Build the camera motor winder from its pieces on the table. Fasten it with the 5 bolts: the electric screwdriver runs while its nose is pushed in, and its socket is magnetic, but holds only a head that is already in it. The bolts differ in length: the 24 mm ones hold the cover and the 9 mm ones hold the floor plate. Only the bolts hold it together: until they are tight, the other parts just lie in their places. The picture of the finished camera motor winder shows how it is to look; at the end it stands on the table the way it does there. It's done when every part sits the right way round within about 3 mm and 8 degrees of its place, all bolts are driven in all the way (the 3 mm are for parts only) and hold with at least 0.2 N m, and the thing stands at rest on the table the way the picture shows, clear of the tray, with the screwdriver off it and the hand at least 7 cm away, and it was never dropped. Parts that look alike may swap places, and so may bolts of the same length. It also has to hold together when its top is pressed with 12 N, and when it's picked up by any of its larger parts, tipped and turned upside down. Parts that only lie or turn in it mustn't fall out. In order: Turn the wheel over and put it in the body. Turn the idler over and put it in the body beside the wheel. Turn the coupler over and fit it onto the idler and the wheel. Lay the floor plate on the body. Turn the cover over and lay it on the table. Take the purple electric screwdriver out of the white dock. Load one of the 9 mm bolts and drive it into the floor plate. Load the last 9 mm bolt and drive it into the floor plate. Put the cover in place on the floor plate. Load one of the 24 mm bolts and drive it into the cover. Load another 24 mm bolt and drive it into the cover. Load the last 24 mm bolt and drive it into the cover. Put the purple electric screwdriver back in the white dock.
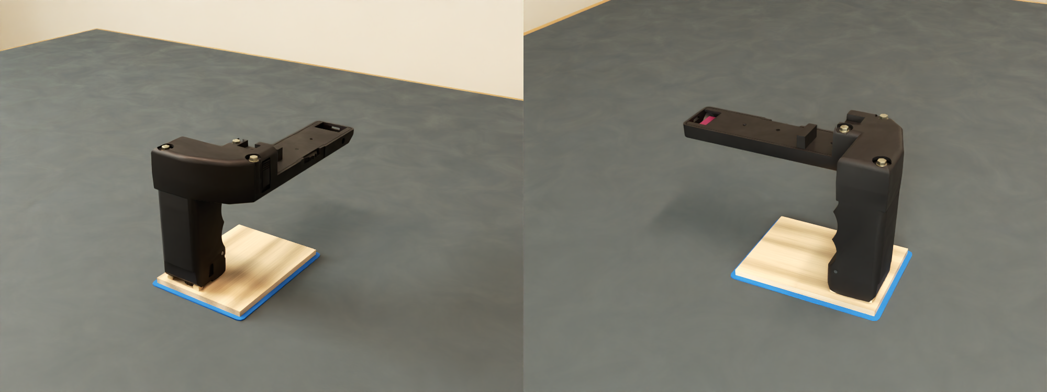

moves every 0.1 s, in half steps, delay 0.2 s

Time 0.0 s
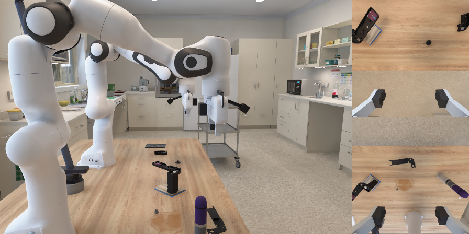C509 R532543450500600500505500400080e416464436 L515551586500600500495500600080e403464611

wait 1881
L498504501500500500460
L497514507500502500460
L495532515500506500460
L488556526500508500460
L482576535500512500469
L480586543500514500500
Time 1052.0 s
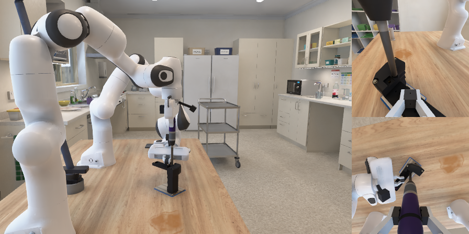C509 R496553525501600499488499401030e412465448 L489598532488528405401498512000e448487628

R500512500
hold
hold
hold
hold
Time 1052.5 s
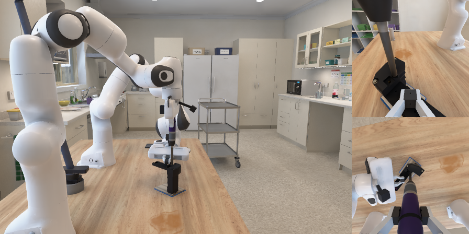C509 R496553525501600498488499401030e412465448 L489598532488528405401498512000e448487628

hold
hold
R499512498
hold
hold
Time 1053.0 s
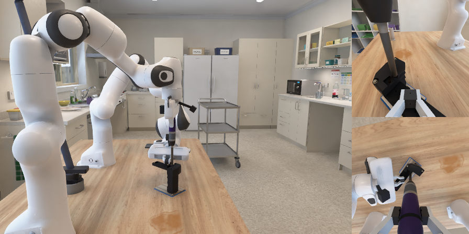C509 R496553525501600498488499401030e412465448 L489598532488528405401498512000e448487628

hold
hold
hold
hold
hold
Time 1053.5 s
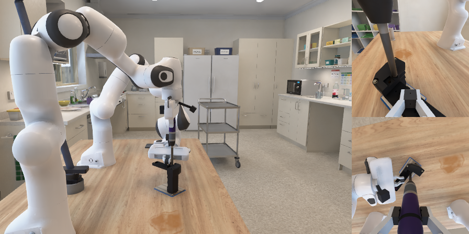C509 R496553525501600499488499401030e412465448 L489598532488528405401498512000e448487628

R500512500
hold
hold
hold
L499504498
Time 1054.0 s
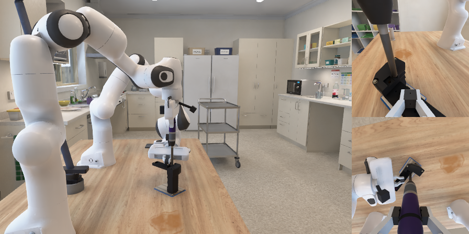C509 R496553525501600498488498401030e412465448 L489598532488528405401498512000e448487628

hold
hold
R499510498
hold
hold
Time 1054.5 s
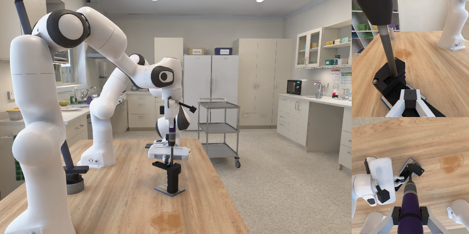C509 R496553525501600498488498401030e412465448 L489598532488528405401498512000e448487628

hold
R500512500
hold
hold
hold
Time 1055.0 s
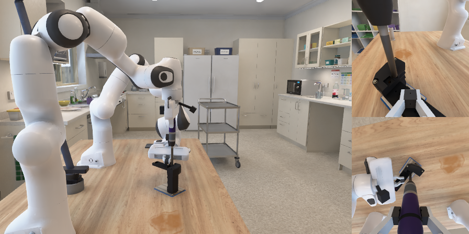C509 R496554525501600498488499401030e412465448 L489598532488528405401498512000e448487628

R499512498
hold
hold
hold
hold
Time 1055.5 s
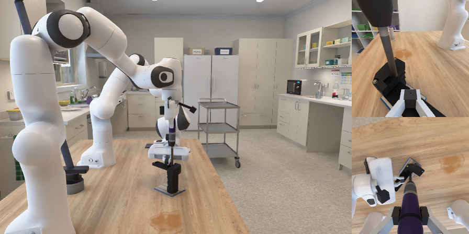C509 R496554525501600498488499401030e412465448 L489598532488528405401498512000e448487628

hold
hold
hold
hold
hold
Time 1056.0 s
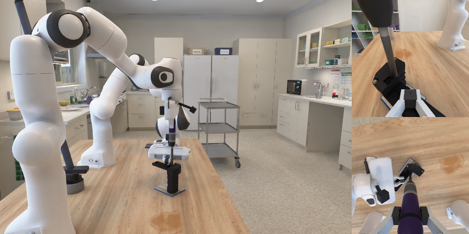C509 R496554525501600498488499401030e412465448 L489598532488528405401498512000e448487628

hold
hold
R500512500
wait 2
R499512498
hold
R499510498
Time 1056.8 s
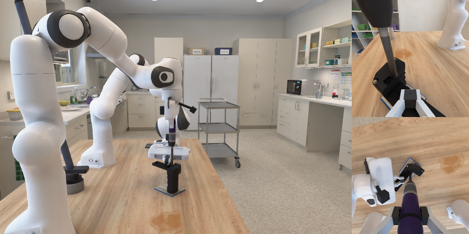C509 R496554525501600498488498401030e413465448 L489598532488528405401498512000e448487628

R500508500
R499502498
R499494498
R499488498
R500482500
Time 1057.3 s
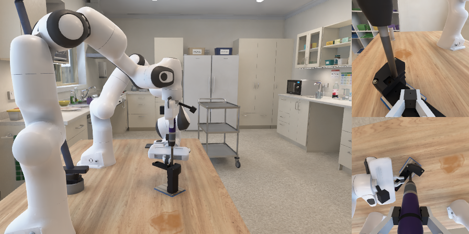C509 R496553525501600498488499401030e412465448 L489598532488528405401498512000e448487628

R502470499
R503464501
R500470500
R500478500
R500488500
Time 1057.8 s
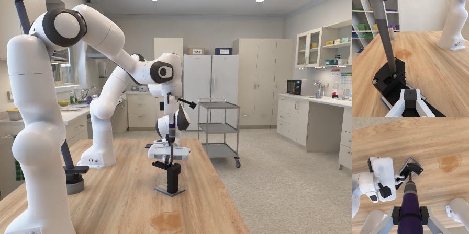C509 R496548524502600499488499401030e410464447 L489598532488528405401498512000e448487628

hold
R500498500
hold
hold
hold
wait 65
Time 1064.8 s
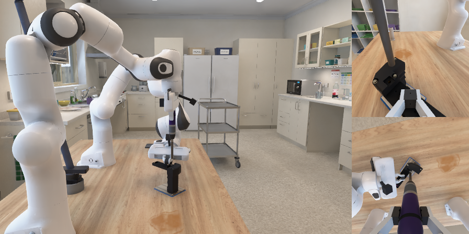C509 R496545524502600499488499401030e409464447 L489598532488528405401498512000e448487628

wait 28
R500498500500498500500
R500490500 L499500498
R500480500500496500500 L500494500
R501468490500492500500 L500482507
R505464474500488500500 L503468517
R511472446500486500500 L505458535
R515490421500486500500 L504454549
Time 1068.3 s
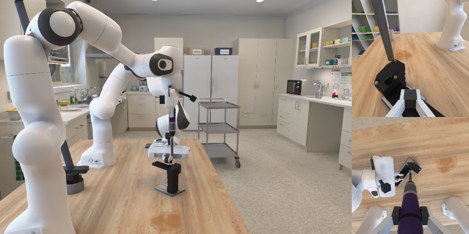C509 R496541523502600499493499400030e408464446 L489596533488526404401499512000e447486628

R516500403500486500500 L501450563
R514502400500488500500 L496448570500502500540
R512504397500488500500 L490446579500502500540
R513506396500486500500 L483444583498502501540
R513506396498486501500 L482442586498500501540
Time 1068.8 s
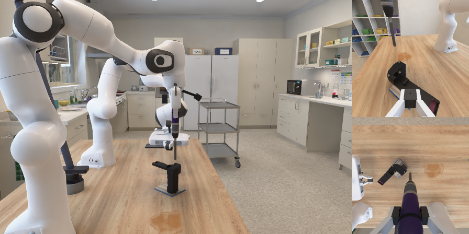C509 R500539500502600500506500400030e398463442 L489583549489527404401500512000e432475627

R514504397498488501500 L482442586498500501540
R516502396499488498500 L483446583
R516502396499486498500 L484452573
R517502398500486500500 L490462556
R517504398498486501500 L493474535
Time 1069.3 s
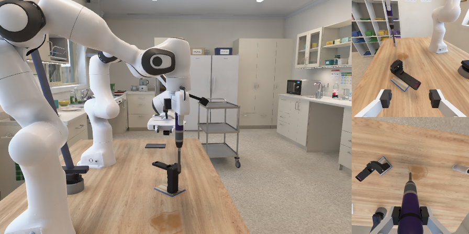C509 R504541472502600500519500402030e392463437 L485568571489526404401500511060e411465614

R515506399498486501500 L497488518
R514506400500488500500 L499496506
R515506399500488500500
R517506398499486498500
R517504398499486498500
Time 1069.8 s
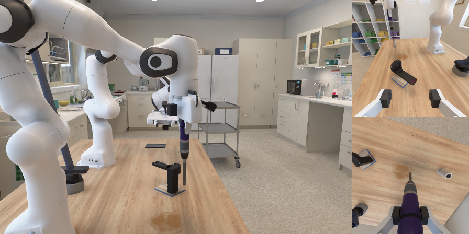C509 R508542445501600501533500405030e391463434 L483563577489526404401500512060e407464611

R517502398500486500500
R514504397500488500500
R513506398500488500500
R514504397499486498500
R515504399497486499500
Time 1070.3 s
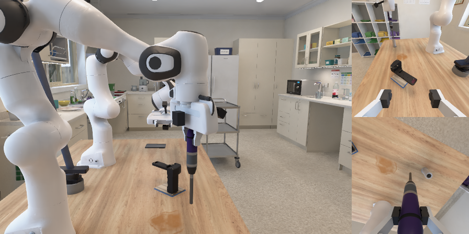C509 R512544418502600501545501411030e395463431 L483563577489526404401500512060e407464611

R514510416497490499500
R512520439500494500500
R508530467500496500500
R502536485
R498538497
